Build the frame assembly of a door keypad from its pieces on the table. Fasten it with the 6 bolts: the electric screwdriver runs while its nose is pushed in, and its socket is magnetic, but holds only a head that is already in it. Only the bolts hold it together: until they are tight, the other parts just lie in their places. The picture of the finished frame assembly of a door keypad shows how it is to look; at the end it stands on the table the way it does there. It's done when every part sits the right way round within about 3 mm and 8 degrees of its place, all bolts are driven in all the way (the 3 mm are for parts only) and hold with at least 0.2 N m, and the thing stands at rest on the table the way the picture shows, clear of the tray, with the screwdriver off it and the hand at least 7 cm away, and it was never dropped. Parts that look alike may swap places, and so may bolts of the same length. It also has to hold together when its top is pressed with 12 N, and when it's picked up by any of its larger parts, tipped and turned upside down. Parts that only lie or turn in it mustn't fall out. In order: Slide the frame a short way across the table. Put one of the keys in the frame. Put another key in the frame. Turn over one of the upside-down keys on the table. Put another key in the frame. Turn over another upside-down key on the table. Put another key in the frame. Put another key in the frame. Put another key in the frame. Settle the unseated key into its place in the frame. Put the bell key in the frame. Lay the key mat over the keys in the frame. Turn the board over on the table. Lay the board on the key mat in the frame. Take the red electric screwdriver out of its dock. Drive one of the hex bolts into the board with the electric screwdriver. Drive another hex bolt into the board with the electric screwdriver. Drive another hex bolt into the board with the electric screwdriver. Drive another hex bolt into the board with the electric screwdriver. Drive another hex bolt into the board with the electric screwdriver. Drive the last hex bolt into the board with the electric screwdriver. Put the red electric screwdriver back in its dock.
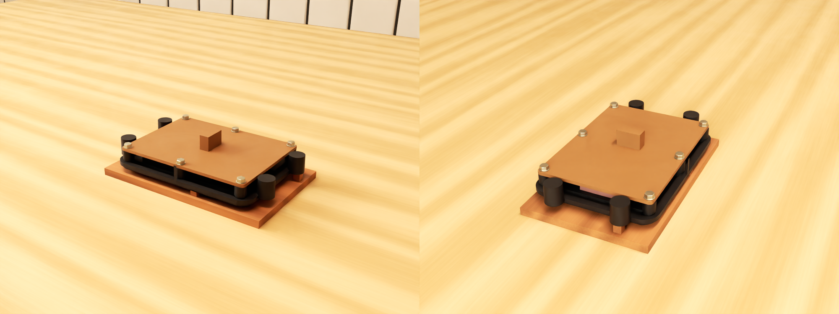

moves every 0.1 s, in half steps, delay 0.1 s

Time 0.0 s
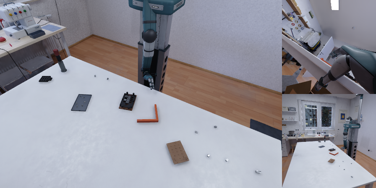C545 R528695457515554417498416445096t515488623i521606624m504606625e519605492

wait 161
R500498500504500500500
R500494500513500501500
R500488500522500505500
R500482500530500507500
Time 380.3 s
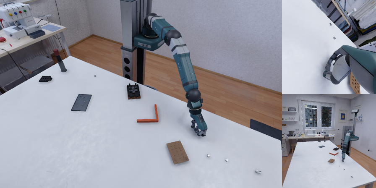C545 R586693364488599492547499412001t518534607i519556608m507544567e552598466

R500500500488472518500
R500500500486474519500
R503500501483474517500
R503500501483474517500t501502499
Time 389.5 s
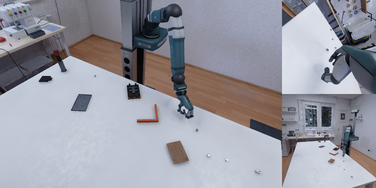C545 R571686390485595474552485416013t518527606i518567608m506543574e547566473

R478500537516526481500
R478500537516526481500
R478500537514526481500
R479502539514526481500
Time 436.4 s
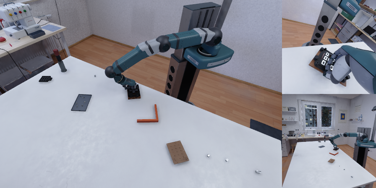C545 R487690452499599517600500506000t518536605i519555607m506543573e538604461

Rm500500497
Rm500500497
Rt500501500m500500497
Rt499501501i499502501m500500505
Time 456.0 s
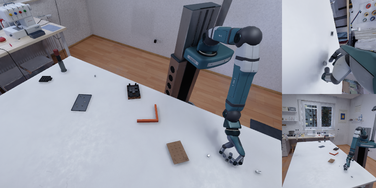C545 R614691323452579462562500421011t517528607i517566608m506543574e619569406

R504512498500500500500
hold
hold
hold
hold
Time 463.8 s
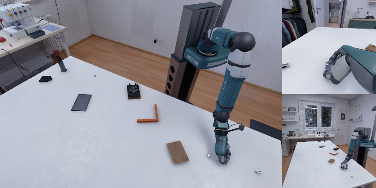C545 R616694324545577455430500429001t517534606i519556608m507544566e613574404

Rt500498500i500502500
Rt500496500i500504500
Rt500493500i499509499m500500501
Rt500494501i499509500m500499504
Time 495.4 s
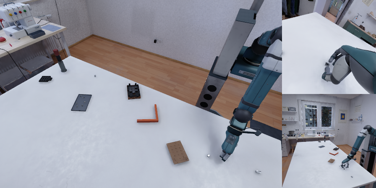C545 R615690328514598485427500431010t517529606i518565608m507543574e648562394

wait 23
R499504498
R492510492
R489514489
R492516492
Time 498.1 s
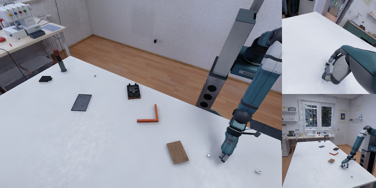C545 R614691327514598485427500431010t517529606i518565608m507543574e648563394

R497512497
R497506499
hold
R500500500
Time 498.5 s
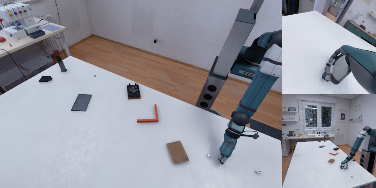C545 R613694327513598485427500431010t517529606i518565608m507543574e647566393

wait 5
R500498500
hold
R500498500
hold
hold
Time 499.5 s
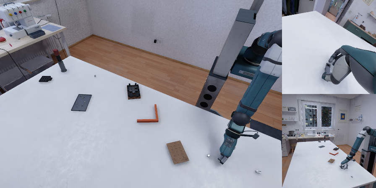C545 R613693326513598485427500431010t517529606i518565608m507543574e647565393

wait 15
Rt500505500i500495500
hold
Ri500495500
Ri500495500
Ri500495500
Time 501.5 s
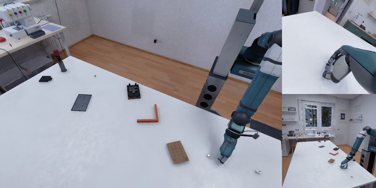C545 R613693326513598485427500431003t517534606i518560608m507543574e647565393

Rt500501500i500495500
Rt500498499i500499499
Rt500500499i500499499m500500498
Rm500500497
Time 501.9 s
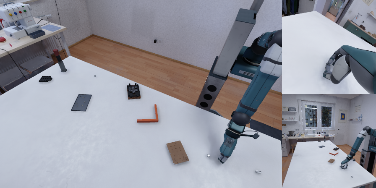C545 R613693326513598485427500431001t517534606i518557608m507543574e647565393

Rt500502499i500498499m500500497
Rm500500497
Rm500500497
hold
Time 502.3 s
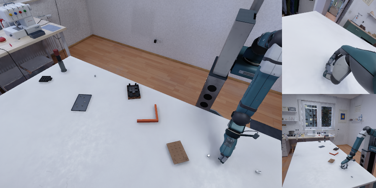C545 R613693326513598485427500431001t517534606i519557608m507544570e647565393

hold
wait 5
R500494500
R503480501
R512470497500498500500
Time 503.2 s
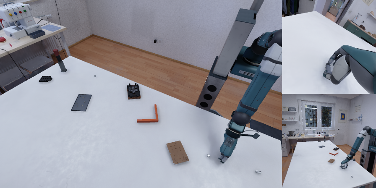C545 R613692326513598485427500431001t517534606i519557608m507544568e647565393

R533474491500492500500
R555482481503486501500i500497499
R573488474503482501500
R583490472501480502500
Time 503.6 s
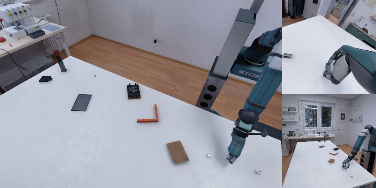C545 R622687324514598487432500426000t517534606i519556608m507544568e651560393

R593490474501478502500
R597490479503478501500
R599490482503478501500
R600490486501478502500
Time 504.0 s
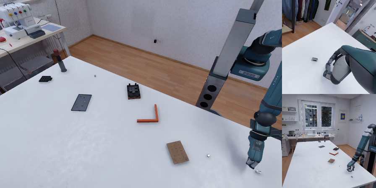C545 R641685319514599491445500416000t517534606i519556608m507544568e661557391

R601490488501476502500
R600490491501476502500t500501500
R594490495501478502500
R582490500503482501500
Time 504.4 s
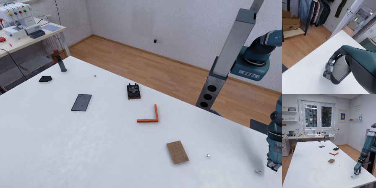C545 R662683317513599494461499408001t517534606i519556608m507544568e671555390

R567490500503486501500
R547492498500490500500
R523498499
hold
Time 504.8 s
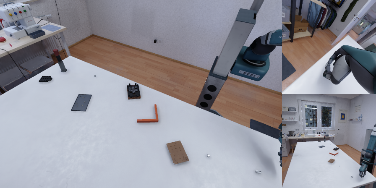C545 R674681317512599496470500405001t517534606i519556608m507543568e678552390

hold
hold
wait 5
B499500500
B496500500
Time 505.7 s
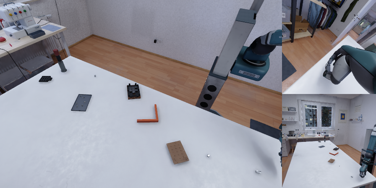C545 R674681317513599496470500405001t517534606i519556608m507543568e679552390

B492500500
B487500501
B482500501
R503498501 B478500501
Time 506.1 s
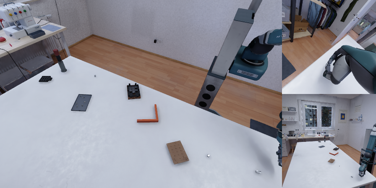C545 R671681319513599496469500405001t517534606i519556608m507543568e676552391

B473500501
B469500502
R500500500 B465500502
B461500501
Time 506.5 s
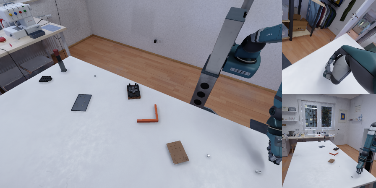C545 R662681325513599496470500405001t517534606i519556608m507543568e666552397

B457500501
Ri500498499 B453500501
B449500501
B445500501
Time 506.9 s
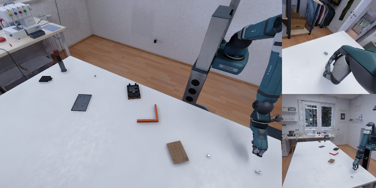C545 R647681334513599496470500405001t517534606i519556608m507543568e650552407

R498500501 B443500501
B441500501
R500500500t500502498 B437500501
B434500501
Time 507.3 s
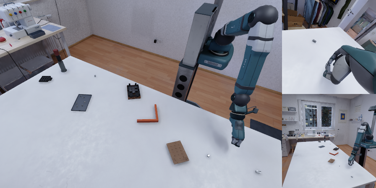C545 R625681347513599496470500405001t517534606i519556608m507543568e629552419

B432500500
B431500500
B430500501
B428500501
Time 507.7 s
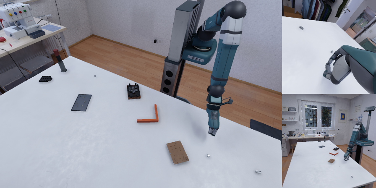C545 R600681362513599496470500405000t517535606i519556608m507543568e603552434

Rt500501499 B426500501
B426500501
B426500501
R502500499 B425500501
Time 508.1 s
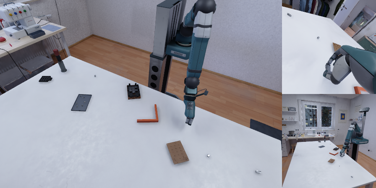C545 R573681378513599496470500404000t517535606i519556608m507543568e576552451

B425500501
B425500501
B427500501
B427500501
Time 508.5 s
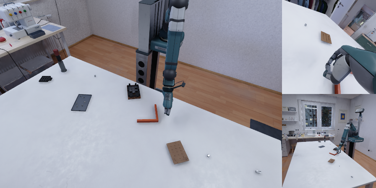C545 R545681394513599496471500404000t517535606i519556608m507543568e548552467

B429500501
B431500501
B432500501
B434500501
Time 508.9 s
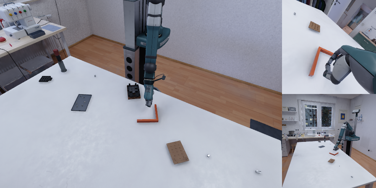C545 R518681410513599496471500404000t517535606i519556608m507543568e521552483

B437500501
B439500501
B442500501
B445500501
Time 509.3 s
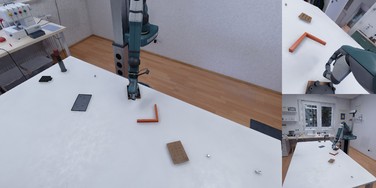C545 R494681424513599496471500404000t517535606i519556608m507543568e497552497

B448500501
R500500500 B452500501
R498500501 B456500500
B459500500
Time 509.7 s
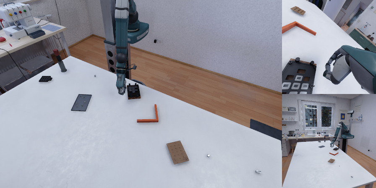C545 R474681435513599496472500404000t517535606i519556608m507543568e477552508

B463500500
B468500501
B472500501
B477500500
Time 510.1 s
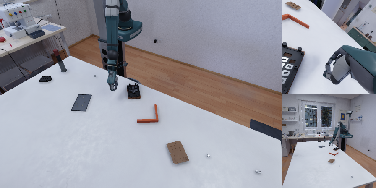C545 R460681443513599496472500404000t517535606i519556608m507543568e463552516

B481500500
B485500500
B490500500
B495500499
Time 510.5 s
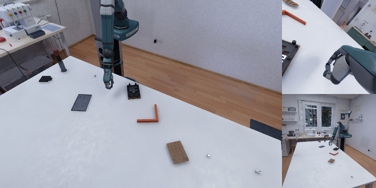C545 R453681448513599496472500404000t517535606i519556608m507543568e455552520

R499500498
hold
R498500501
R501500502
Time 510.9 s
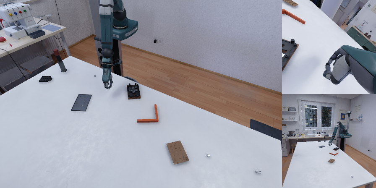C545 R451681448513599496472500404000t517535606i519556608m507543568e454552521

hold
hold
hold
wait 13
Rt500501500
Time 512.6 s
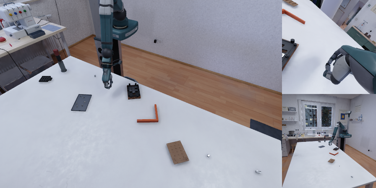C545 R451681448513599496472500404000t517535606i519556608m507543568e454552521

hold
hold
hold
hold
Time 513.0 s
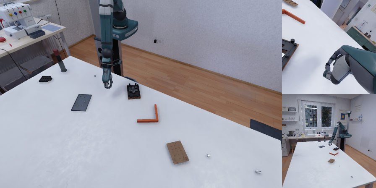C545 R451681448513599496472500404001t517534607i519556608m507543568e454552521

hold
hold
hold
Rt500502499
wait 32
R514500497500498500500
R535500491500492500500
R559502485500488500500
R576502481500484500500
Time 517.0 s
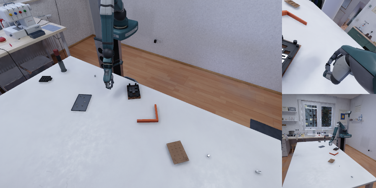C545 R455681447513599496474500403001t517534607i519556608m507543568e456553521

R588500483500482500500
R593498485500482500500
R590500488500484500500
R584502490499484498500t500502498
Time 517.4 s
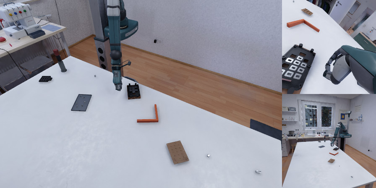C545 R472682444513599498487500401001t517534607i519556608m507543568e464554519

R572502493499488498500
R557500497499490498500
R537498501500494500500
Ri500498499
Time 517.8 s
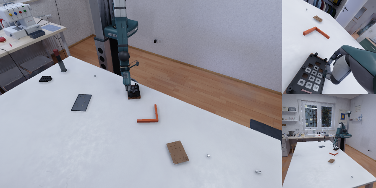C545 R488682442513599499496500400000t517534606i519556608m507543568e471556519

hold
R502500499
hold
hold
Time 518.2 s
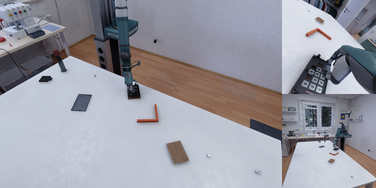C545 R490682442513599500497500400000t517535606i518556608m507543568e472556519

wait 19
Rt500501499
hold
hold
hold
hold
hold
hold
hold
hold
hold
hold
R504500505500498500500
R516502524500496500500
R529504540500494500500
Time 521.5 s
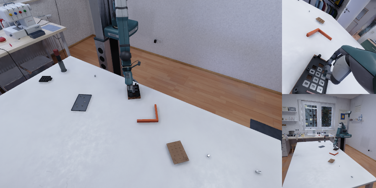C545 R490682443513599500498500400000t517535606i518556608m507543568e472556519

R534508549500492500500
R531514546500492500500
R520522529
R510526513
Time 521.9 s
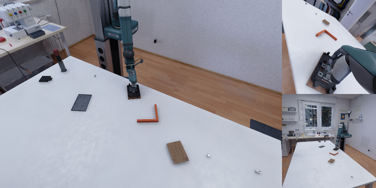C545 R497684453513599500504500400000t517535606i518556608m507543568e476554521

R504518505
hold
R500500500500500500500
hold
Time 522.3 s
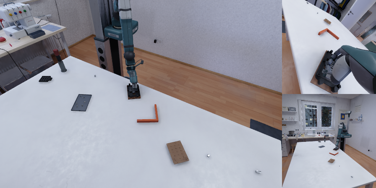C545 R497687454514599500504500400000t517535606i518556608m507543568e477556520

hold
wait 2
Rt500501500
hold
hold
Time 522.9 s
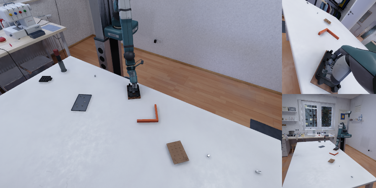C545 R497687454514599500504500400000t517534606i519556608m507543568e477556520

hold
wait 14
R500502500
R500506500
R500508500
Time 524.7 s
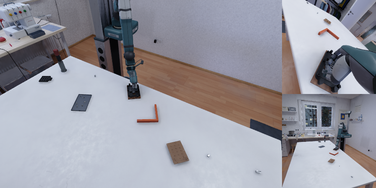C545 R497688454514599500504500400000t517534606i519556608m507543568e477557519

R500506500
R500504500
R499504498
hold
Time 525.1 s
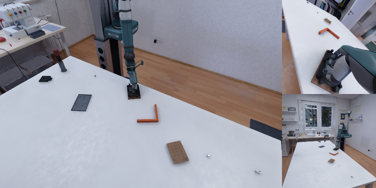C545 R497689453514599500504500400000t517534606i519556608m507543568e477558519

hold
R500500500
hold
R501502502
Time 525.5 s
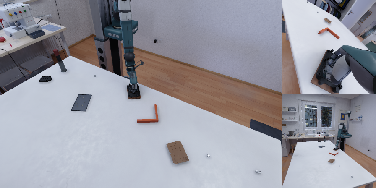C545 R497689453514599500504500400000t517534606i519556608m507543568e477558519

hold
hold
hold
R498500501
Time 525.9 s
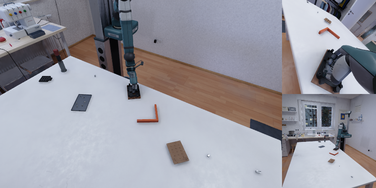C545 R497690453514599500504500400001t517534606i519556608m507543568e477558518

hold
R497500499
R499500496
R501500497
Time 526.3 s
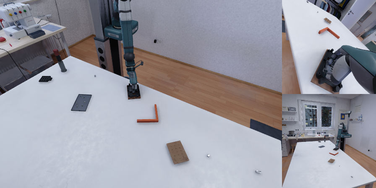C545 R497690453514599500504500400001t517534607i519556608m507543568e477558518

Rt500502498
R502502499
hold
R504502499t501502499
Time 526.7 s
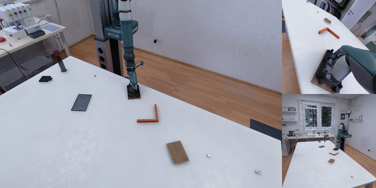C545 R497690453514599500504500400000t517534606i519556608m507543568e477558518

R502502499
hold
R500504500
hold
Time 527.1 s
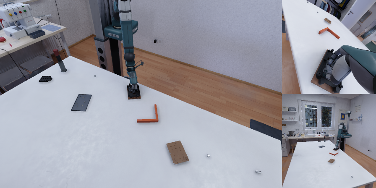C545 R497690453514599500504500400000t517534606i519556608m507543568e477558518

hold
hold
hold
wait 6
R500498500
